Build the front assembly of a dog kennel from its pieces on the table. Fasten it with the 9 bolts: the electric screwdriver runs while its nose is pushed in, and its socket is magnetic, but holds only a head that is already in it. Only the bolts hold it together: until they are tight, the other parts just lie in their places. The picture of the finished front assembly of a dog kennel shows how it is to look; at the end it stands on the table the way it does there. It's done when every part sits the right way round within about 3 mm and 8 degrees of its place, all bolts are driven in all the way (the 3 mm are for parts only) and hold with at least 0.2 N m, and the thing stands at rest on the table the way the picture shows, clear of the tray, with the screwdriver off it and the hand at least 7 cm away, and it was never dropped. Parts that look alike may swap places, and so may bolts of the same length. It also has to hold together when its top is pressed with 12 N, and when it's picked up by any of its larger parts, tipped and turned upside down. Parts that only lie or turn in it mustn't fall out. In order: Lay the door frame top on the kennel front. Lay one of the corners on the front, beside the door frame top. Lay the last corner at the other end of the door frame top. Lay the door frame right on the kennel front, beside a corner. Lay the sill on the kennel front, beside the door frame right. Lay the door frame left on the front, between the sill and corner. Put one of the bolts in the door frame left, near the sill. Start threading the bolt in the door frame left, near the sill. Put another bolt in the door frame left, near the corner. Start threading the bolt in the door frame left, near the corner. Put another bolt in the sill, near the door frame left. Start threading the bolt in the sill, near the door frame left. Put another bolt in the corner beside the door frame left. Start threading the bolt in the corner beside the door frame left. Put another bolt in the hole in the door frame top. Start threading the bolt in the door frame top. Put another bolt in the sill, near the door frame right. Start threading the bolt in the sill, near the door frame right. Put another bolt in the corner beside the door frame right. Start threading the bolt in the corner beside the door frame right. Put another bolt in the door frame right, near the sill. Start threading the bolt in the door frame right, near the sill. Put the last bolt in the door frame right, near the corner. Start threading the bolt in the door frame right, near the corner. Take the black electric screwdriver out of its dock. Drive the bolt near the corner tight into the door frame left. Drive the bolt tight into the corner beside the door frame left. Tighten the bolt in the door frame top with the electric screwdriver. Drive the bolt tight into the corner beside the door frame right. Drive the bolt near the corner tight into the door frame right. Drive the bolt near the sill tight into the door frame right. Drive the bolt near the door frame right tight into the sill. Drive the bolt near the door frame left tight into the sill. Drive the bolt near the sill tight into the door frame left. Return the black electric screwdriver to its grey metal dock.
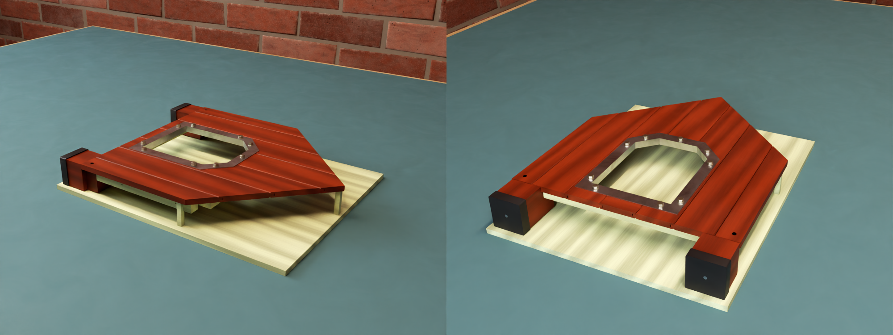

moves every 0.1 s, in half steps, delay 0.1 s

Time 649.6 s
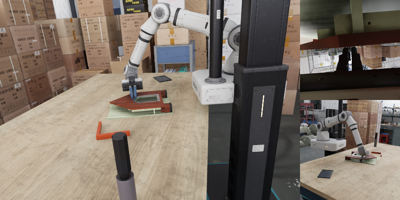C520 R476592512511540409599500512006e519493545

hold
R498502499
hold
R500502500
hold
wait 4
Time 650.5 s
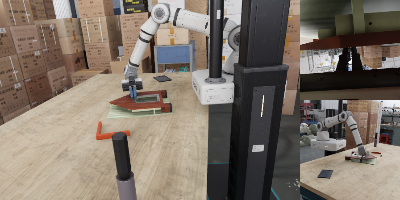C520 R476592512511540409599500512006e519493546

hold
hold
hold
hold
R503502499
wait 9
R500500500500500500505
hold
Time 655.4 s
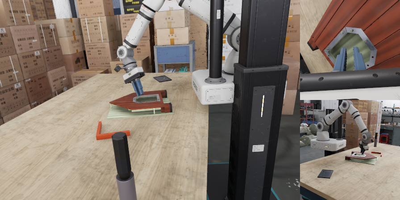C520 R484589513527589464418541540014e529466524

R494502506500432529500
R492502504501432527500
R491500503502432526500
R490500500500432524500
R490502500502430523500
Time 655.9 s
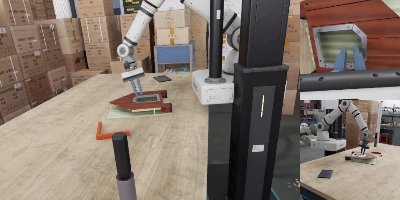C520 R482589514521596480403517481014e531463519

R490502500503430521500
R488502499503430521500
R487502498504428519500
R485502497505428518500
R483502496505430518500
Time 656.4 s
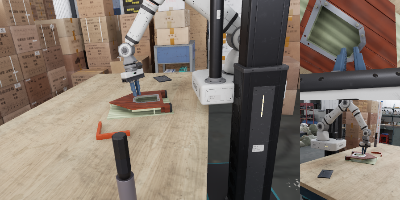C520 R479590514512599492429503430014e532461516

R483502496506434516500
R486504495505442513500
R489506495503454509500
R492510497501474506500
R498510499501488503500
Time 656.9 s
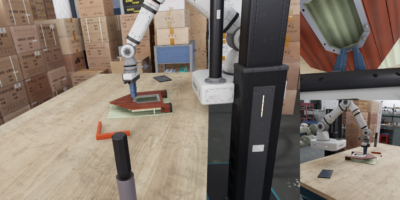C520 R476591513501600500477500403014e533460512

R500506500
hold
R500500500
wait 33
R502502501
R502506501
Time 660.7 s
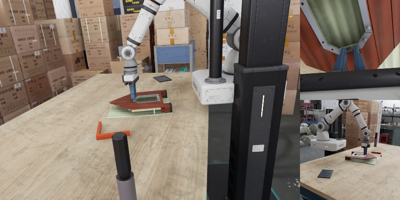C520 R475592513500600500482500402014e532461512

R502506501
R500504500
R500502500
R500502500
hold
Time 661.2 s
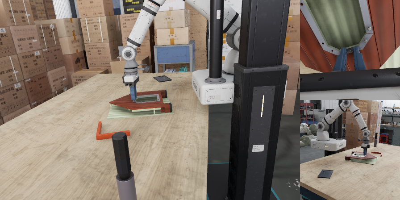C520 R476594513500600500482500402014e532461512

hold
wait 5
R500500500502500501486
hold
hold
hold
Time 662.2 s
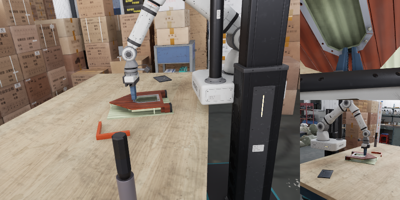C520 R476594513499600501482501402006e532461512

hold
hold
hold
hold
hold
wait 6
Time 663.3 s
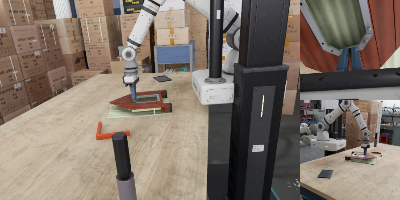C520 R476594513499600501482501402006e532461512

hold
hold
R500502500501500498500
R500502500502516497500
R500502500503556499500
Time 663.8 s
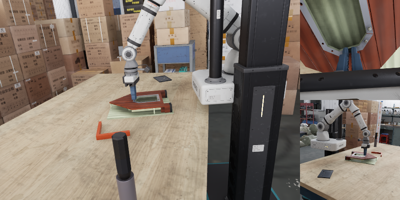C520 R476594513500600501482501402006e532461512

R500502500502592501500
R500502500500606500500
R500502500498608499500
R500502500500608500500
R500502500500608500500
